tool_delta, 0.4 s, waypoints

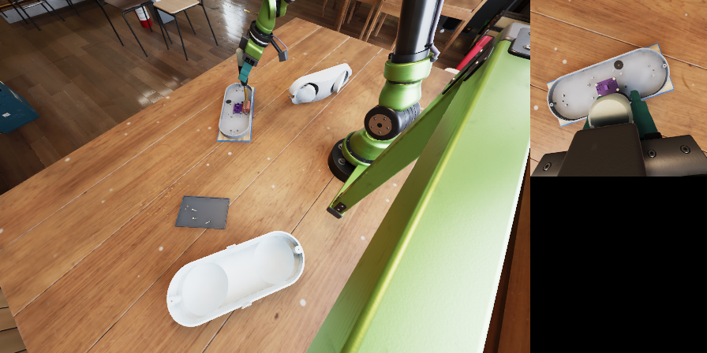R -74 380 619, -44 89 8, 18 0 98, 34. Camera 527, 0 88 47, 100 0 0

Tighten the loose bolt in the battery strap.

R499500502500500500466
